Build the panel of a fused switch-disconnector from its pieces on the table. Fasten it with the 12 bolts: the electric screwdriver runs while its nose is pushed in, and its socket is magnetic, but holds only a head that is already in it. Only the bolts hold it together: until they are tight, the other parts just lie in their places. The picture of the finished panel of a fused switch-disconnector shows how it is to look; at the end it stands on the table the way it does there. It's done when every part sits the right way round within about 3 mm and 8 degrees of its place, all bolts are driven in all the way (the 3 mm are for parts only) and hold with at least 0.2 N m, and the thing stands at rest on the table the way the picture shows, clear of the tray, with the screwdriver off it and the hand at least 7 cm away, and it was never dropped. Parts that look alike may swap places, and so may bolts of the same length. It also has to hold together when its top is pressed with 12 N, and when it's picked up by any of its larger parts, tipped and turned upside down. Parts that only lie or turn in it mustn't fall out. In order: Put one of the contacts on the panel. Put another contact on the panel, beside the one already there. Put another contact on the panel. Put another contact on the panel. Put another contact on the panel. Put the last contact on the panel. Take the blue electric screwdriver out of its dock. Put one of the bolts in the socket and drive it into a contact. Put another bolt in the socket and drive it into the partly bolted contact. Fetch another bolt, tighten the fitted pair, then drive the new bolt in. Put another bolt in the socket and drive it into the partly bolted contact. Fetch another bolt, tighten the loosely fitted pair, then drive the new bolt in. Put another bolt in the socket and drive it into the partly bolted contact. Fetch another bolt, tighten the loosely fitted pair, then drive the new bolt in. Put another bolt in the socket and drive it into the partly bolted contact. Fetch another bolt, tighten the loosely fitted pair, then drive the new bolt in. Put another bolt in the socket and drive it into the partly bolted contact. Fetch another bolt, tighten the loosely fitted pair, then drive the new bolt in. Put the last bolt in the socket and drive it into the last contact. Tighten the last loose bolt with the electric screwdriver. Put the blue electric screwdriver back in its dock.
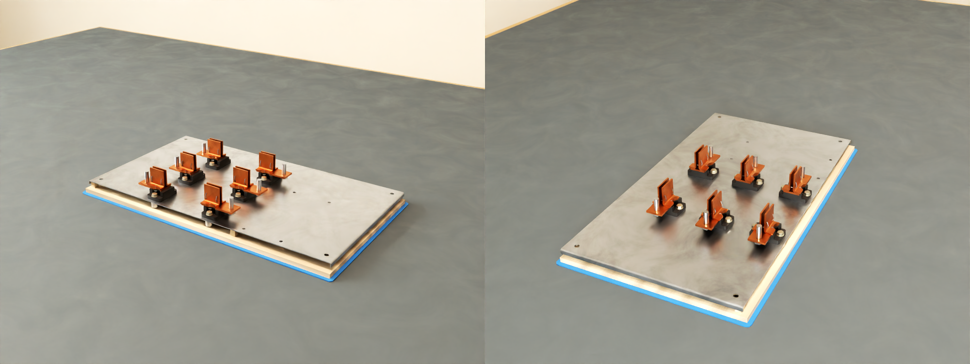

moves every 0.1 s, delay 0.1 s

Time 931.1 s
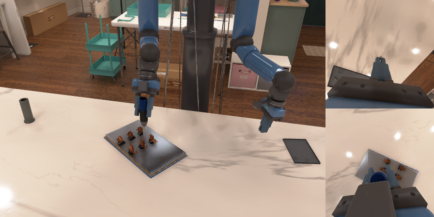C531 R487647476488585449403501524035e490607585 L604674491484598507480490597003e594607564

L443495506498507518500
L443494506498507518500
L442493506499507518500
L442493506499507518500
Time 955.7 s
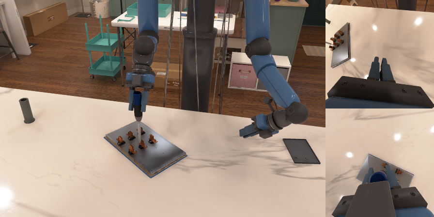C531 R483639472489585449403502524035e490607580 L587673482444572541582555516009e602602530

L553504478472518492500
L553503477472518491500
R500499500 L551503478472518491500
L549504479472518491500
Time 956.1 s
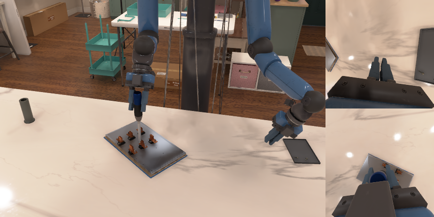C531 R483639472489585449403502524035e490607580 L610674472462590520586543473009e605602533

L549503480472518491500
L549502480473518492500
L540505483478515493500
L529509487484510494500
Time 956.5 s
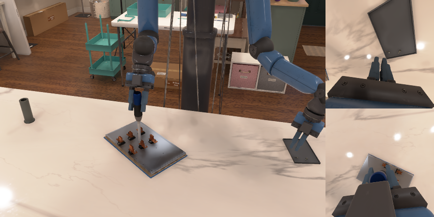C531 R483639472489585449403502524035e490607580 L629675464473596493580518442009e608603537

L517512493490506497500
L507513497
L501508499498501499500
L500502500499500499500
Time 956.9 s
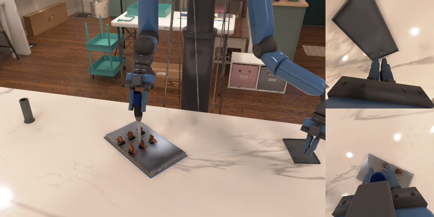C531 R483639472489585449403501524035e490607580 L640680460477595477571501430009e611602536

hold
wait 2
L500500500
hold
hold
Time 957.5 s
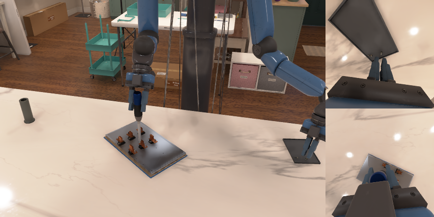C531 R483639472489585449403501524035e490607580 L640681460478595476571499430009e610603537

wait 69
R500500500 L500500500
R500503500 L500503500500499500500
R500505500 L500505500500498500500
R500506501 L500505500500497500500
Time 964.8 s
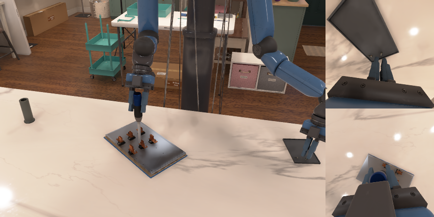C531 R483640472489585449403502524035e490607580 L640682460478595476572500431009e610602537

R500506501 L501505500500497500500
R499505501 L501504500500497500500
R500504500 L501503500500497500500
R500503500 L500503500500498500500
